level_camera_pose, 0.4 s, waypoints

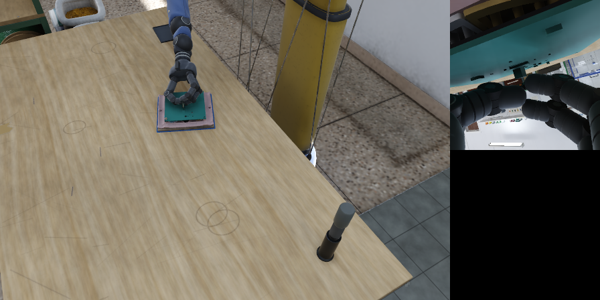R -150 871 1003, 4 36 -93, 93 -35 -10, 0, tips 0 -10 159, 15 9 160, -15 8 160. Base. Camera 1696, 1 75 66, 100 -1 0
R462718501504536407593465490000t500500500i500500500m500500500 B500500500

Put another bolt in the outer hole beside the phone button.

R462716501t500501499i500498499
